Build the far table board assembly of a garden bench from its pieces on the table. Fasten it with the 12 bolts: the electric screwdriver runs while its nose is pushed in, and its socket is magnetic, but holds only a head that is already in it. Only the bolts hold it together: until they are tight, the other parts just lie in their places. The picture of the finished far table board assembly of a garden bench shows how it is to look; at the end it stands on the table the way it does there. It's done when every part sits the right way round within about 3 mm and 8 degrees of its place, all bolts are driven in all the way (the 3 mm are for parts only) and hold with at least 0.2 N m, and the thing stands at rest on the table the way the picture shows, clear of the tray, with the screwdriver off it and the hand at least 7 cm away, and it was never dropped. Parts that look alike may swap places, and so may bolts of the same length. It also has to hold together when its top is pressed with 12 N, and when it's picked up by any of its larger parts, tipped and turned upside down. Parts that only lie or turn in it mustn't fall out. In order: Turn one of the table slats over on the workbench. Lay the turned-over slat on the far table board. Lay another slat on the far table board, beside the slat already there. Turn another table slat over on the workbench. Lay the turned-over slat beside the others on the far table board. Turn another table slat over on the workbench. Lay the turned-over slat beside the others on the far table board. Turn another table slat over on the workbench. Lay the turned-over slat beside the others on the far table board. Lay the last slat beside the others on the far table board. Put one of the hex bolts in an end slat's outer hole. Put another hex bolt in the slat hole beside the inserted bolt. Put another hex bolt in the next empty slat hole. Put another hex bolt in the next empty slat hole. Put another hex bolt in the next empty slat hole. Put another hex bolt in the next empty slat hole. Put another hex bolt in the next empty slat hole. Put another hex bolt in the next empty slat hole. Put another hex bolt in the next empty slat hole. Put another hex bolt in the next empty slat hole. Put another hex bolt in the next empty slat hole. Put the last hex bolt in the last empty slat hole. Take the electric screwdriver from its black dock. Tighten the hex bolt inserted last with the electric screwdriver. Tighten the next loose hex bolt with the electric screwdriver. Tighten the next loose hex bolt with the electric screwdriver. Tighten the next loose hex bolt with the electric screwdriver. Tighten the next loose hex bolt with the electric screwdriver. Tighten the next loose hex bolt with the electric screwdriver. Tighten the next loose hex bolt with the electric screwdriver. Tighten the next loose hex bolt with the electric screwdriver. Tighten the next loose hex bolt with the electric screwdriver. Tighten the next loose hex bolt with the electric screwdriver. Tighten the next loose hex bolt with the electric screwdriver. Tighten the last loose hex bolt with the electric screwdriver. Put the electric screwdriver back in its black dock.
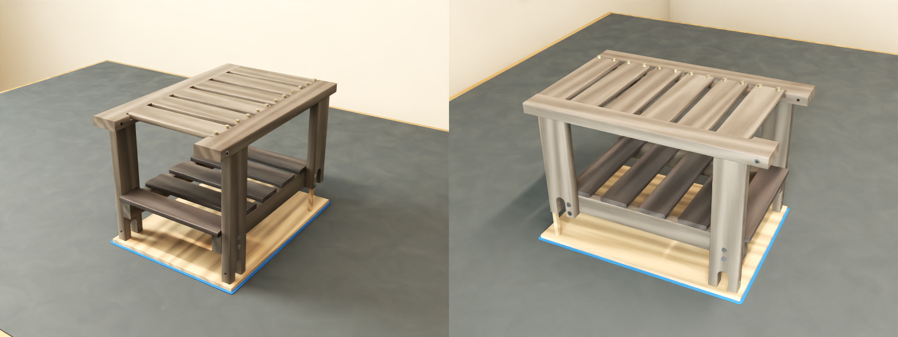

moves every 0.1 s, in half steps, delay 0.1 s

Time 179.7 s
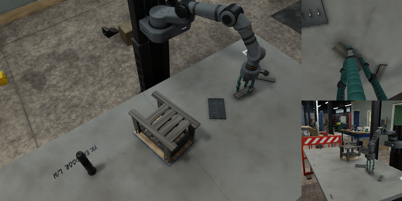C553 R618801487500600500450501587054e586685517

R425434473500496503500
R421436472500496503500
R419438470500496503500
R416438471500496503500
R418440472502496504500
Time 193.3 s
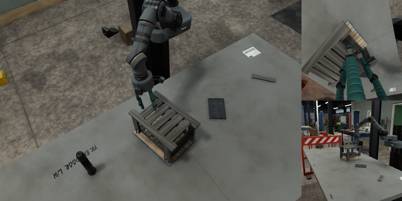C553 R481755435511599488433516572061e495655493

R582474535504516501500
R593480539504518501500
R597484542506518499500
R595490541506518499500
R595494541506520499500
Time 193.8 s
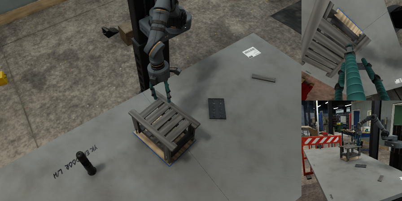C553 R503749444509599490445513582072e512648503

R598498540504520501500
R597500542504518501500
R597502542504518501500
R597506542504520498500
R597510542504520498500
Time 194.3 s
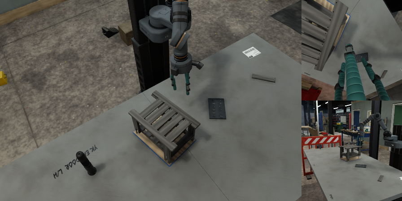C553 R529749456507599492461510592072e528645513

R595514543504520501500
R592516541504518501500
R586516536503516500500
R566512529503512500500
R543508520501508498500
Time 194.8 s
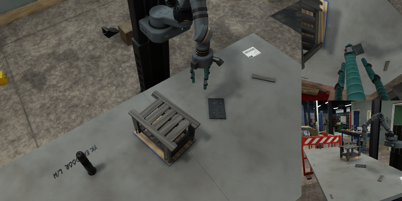C553 R554752466505600494477507597072e541646519

R521504509
R506500502500502500500
hold
R500500500
hold
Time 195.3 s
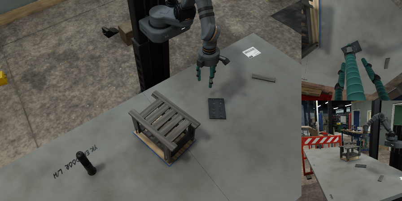C553 R558753468505600494480507598072e543646520

B500507500
B500521500
B500537500
B500549500
B500552500
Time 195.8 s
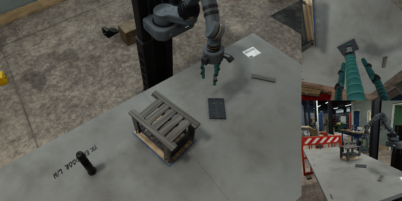C553 R569753475505600494480507598072e554646527

B500546500
B500533500
B500517500
hold
hold
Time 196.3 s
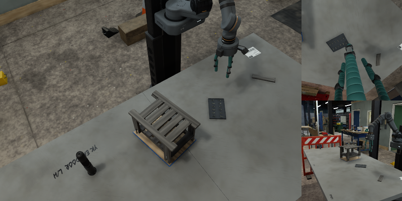C553 R583753484505600494480507598072e568646535

hold
hold
hold
hold
hold
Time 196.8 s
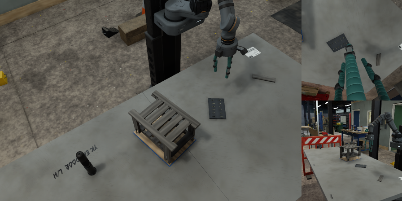C553 R582753483505600494480507598072e567646535

hold
hold
hold
R503502502
R517508508500504500500
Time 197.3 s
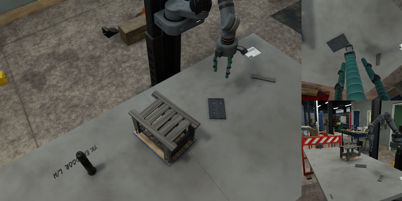C553 R582753483505600494480507598072e567646535

R536518515502508501500
R559528525502512501500
R575536530502514501500
R583542536503516500500
R585544538503516500500
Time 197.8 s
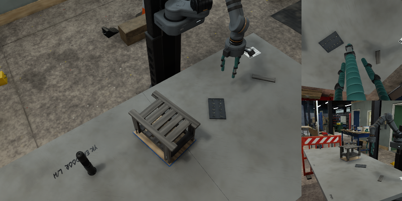C553 R598761490504600496491505600072e578651536

R585544538502518501500
R586542536500518500500
R585540538501516498500
R585540538501516498500
R586542536502518501500
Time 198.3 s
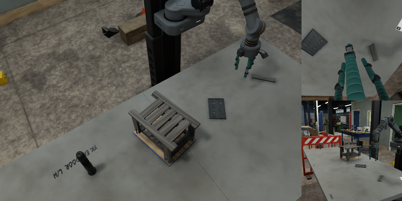C553 R621773500502600497508502600072e593660538

R587542537502518501500
R587542537501516498500
R586542536501516498500
R584544535501516498500
R583546534500516500500
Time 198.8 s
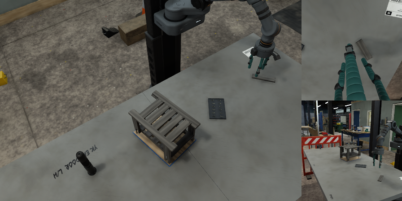C553 R644784510500600499524501597072e610674542

R580548531500516500500
R571546529501514498500
R553540520501510498500
R531532512501506498500
R513518503
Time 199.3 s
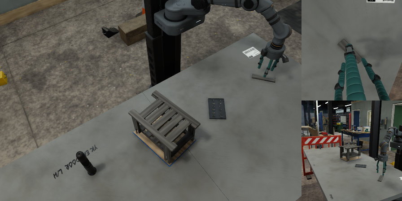C553 R660796517499600500534500594072e620690544

hold
hold
hold
hold
hold
R500500500
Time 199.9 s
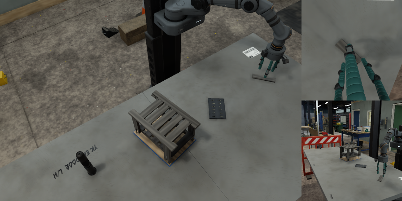C553 R660797517500600501535500594072e620690544

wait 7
R500502500
R502516501
R502530501
R502536501498500499500
R503536500
R502530501
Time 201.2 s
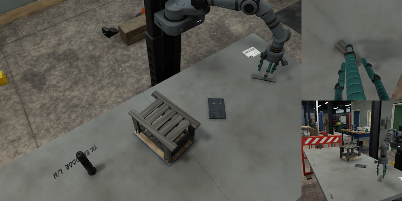C553 R661803517500600500535500594072e621696544

R502522501
R500516500
R500510500
hold
hold
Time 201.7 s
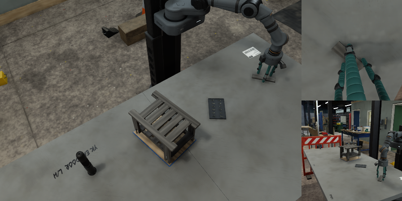C553 R661808517500600500535500594072e621699544

R500500500
R500500500500500500474
hold
hold
hold
hold
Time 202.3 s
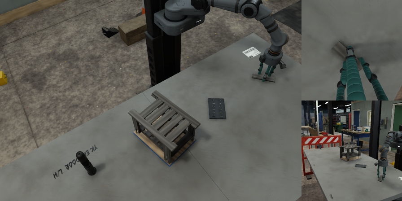C553 R661808517500600500535500594056e621699544

hold
hold
hold
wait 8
R498494499
R490478497500498500500
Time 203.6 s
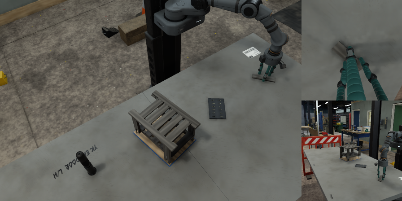C553 R661808517500600500535500594054e621698544

R476462492500496500500
R452448483500492500500
R433442476500490503500
R419442470500488503500
R413448468500486503500
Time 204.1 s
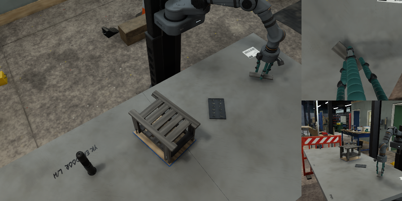C553 R650795513501600499529501596054e613681541

R412450467500486503500
R413452466502486504500
R413452463502484504500
R411452462500484503500
R408450465500486503500
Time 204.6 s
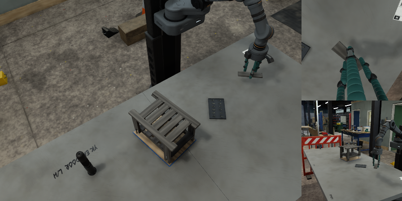C553 R626782504500600499515501599054e598665537

R410450466500486503500
R412450467500486503500
R412452467500486503500
R410452466502486501500
R410452466502486501500
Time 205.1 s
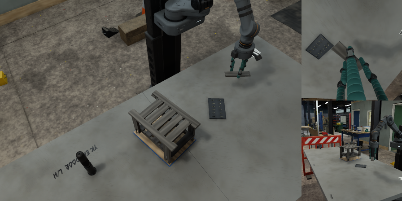C553 R602769495500600498501502600054e581654534

R410452466500486503500
R412452467500486503500
R413454466500484503500
R411460464502484501500
R410466463502486501500
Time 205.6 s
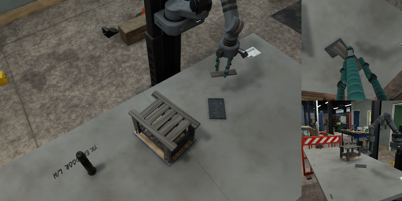C553 R578756486499600498487502599054e566647532

R407470463499486502500
R404474464499484502500
R403480463500484503500
R403486463502484501500e452506473
R403492463500484500500
